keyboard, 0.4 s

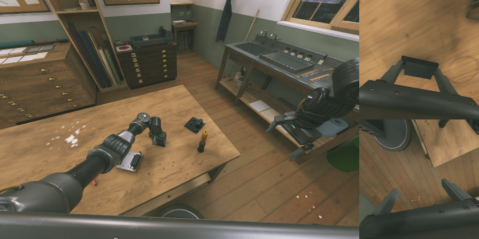R 411 428 258, 0 100 0, -20 0 98, 110. L -150 775 463, 0 100 0, -96 0 28, 80. Base. Camera 799, 0 75 66, 100 0 0

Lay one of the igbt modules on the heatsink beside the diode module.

L> x40
